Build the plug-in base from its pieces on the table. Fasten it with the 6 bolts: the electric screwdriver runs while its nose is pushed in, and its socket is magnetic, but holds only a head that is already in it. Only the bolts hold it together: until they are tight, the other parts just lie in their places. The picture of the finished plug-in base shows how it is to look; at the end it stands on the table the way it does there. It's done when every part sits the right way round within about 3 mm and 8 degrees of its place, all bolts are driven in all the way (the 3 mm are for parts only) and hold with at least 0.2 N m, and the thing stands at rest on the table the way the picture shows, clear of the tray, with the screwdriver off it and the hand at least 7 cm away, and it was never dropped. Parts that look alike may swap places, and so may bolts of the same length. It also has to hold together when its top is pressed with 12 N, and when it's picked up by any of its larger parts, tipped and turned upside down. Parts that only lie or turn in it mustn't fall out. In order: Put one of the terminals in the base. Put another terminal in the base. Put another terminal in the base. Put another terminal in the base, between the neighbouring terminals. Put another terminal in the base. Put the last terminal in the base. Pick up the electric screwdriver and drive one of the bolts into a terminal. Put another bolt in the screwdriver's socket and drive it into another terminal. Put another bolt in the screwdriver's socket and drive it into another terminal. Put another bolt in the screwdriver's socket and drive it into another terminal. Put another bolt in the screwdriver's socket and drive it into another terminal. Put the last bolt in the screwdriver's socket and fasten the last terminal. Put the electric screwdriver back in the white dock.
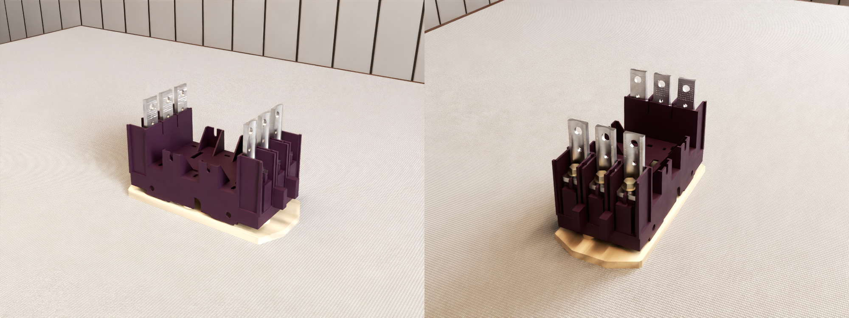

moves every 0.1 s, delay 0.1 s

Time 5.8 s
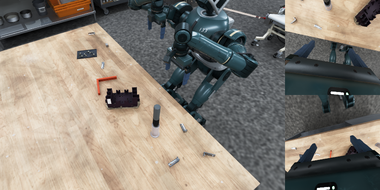C548 R519652506500600501556500417110e488631565 L539652414501600501444500583110e606630407

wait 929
B505504500
B513512500
B523520500
B530526500
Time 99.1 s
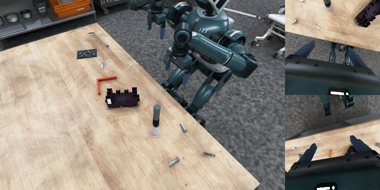C548 R518652504500600500556500417110e487631562 L538652412500600500444500583110e605630404

B535530500
B537531500
B536530500
B531527500
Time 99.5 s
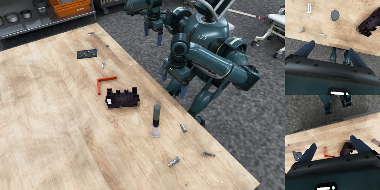C548 R513652485500600500556500417110e482631544 L533652393500600501444500583110e600630386

B525521500
B517514501
B507506501
hold
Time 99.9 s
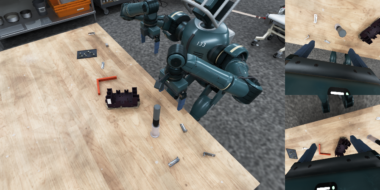C548 R509652470500600501556501417110e478631529 L529653378501600501444499583110e596630372

hold
hold
hold
hold
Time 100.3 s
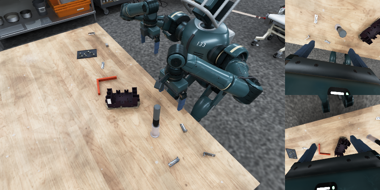C548 R509652470500600501556500417110e478631529 L529652379501600501444500583110e596630372

hold
hold
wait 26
R500496500 L500496500
R500488500e500488500 L500488500e500488500
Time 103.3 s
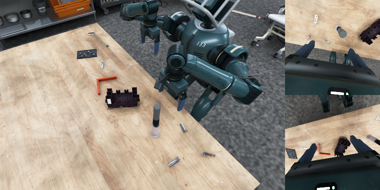C548 R509652470500600501556500417110e478631529 L529652378501600501444500583110e596630372

R500481500e500479500 L500480500e501479499
R500475500e499474500 L500475501e501474499
R500472500e499471500 L500473500e500472499
R500470500e499468500 L500470500e500469499
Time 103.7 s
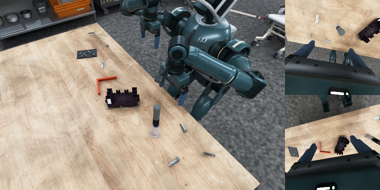C548 R509643470500600501556500417110e478624529 L529643378500600501444500583110e596623372

R500470500e498468500 L500469500e500468498
R500472500e497471499 L500472500e500471496
R500477500e496475499 L500477500e500475495
R500483500e495481499 L500483500e500481494
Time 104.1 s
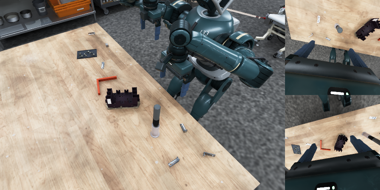C548 R509630470500600501556500417110e479611529 L529630378500600501444500583110e596610373

R500491500 L500491500e500489495
hold
hold
hold
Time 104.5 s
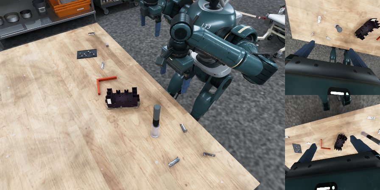C548 R509627470500600500556500417110e478605530 L529627378501600501444500583110e596605372

hold
L500499500
hold
R500500500
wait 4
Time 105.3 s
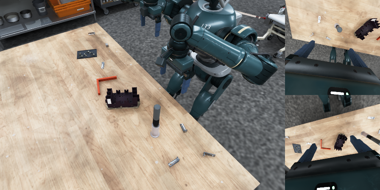C548 R509627470500600501556500417110e478606530 L529627378501600501444500583110e596605372

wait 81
R499500501 L499501499500499500460
R498501504 L498503498500496500460
R495503509e499498514 L496505496501491500460e502494501
R490504515e500495524 L493508493501486500460e503489503
R486505521e502495533 L491512490501480500460e502489504
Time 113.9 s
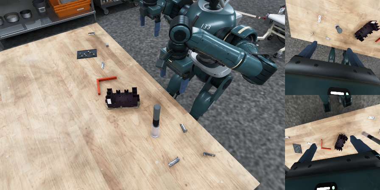C548 R508628472500600501556500417110e478606532 L528628377501600501439499579091e596604372

R483508526e504496539 L489516488502475500460e500493504
R482509528e506497543 L488518486502473500463
R482510530e509498543 L488520485502472500500
R482510531e510500542 L489521485502472500500
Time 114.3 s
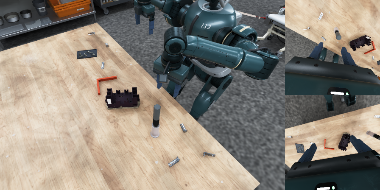C548 R501631482500600500556500417110e479604548 L524635372500600504416498554055e596601373

R482510531 L491521484502472499500
R482511530 L492521485501472499500
R482513529e508516530 L493524485501472498500
R482513528 L494524485501472498500
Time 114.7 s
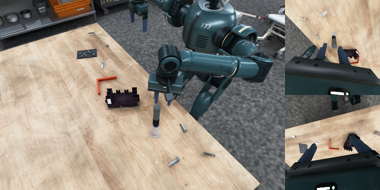C548 R493635495500600500556500417110e482607565 L520644366499600507401499514036e593605373

R482513529 L496525485501473498500
R483514530 L496526486501473497500
R483515529 L496526486501472497500e492507500
R484516526 L497527485500472497500
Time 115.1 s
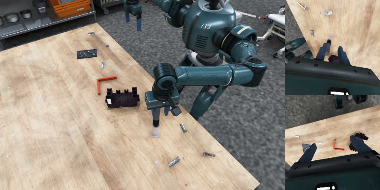C548 R486641508500600500556500417110e486615578 L517655359500600509404503473036e590609372

R486518522 L499528486500473496500
R488519518 L501530486500472496500
R490518515 L501529487500472496500
R493515511 L502529488500473495500
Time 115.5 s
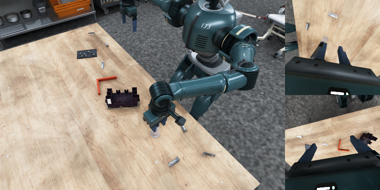C548 R479649518501600500556500417110e492621587 L517667353503599510424508436036e586614372

R496511506 L504530489499473495500
R497508503 L506531489499472494500
R499505501 L508531488499472494500
L509531489498473494500
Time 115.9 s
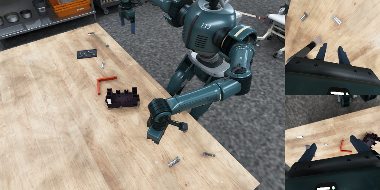C548 R477654521500600500556500417110e494624590 L519680348507599511457513411036e583620372

R500501500 L511531490498473494500
L511532491497473494500
L512533491497474493500
L513533492497474492500
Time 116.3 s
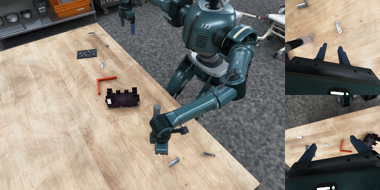C548 R477655521500600500556500417110e494624590 L523693344511599512498513401036e582626372

L514532493497474493500
L513529494497477493500
L513526495497480494500
L511521497497484495500
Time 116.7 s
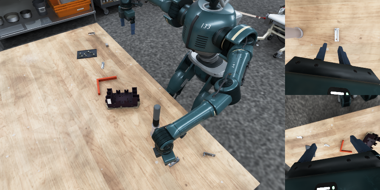C548 R477655521500600500556500417110e494624590 L529707341518597514536507407036e580634373

L510516498498488496500
L506510499499493497500
L504505499499496498500
L502502499
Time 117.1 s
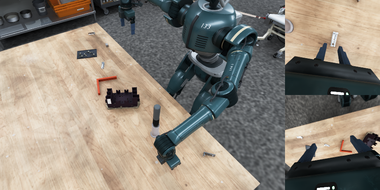C548 R477655521500600500556500417110e494624590 L533714340521597515553501415036e579638374

L501500499500499500500
L500500500
hold
hold
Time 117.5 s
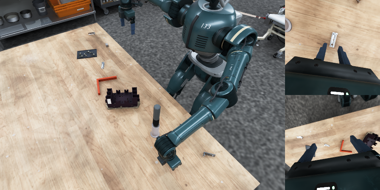C548 R477655521500600500556500417110e494624590 L534715339522596515555501416036e579639374

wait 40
L500501500
L500503500
L501506500
L502509500499500500500
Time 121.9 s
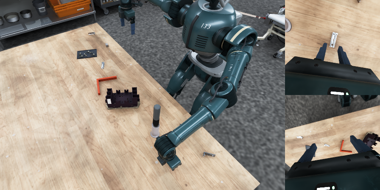C548 R477655521500600500556500417110e494624590 L534716339522596515554501416036e579639374

L502512501
L502513501
L502512500
L501510500
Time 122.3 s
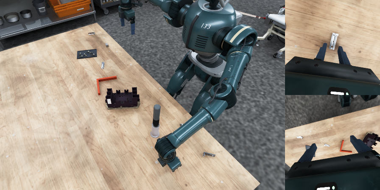C548 R477655521500600500556500417110e494624590 L535721340522597514555500416036e579641374

L500507501
L499504501
L500502500
L500501500
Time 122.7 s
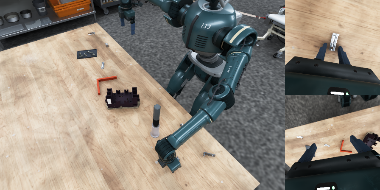C548 R477655521500600500556500417110e494624590 L535723340522597514554500416036e578643375

hold
L500500500500500500464
hold
hold
hold
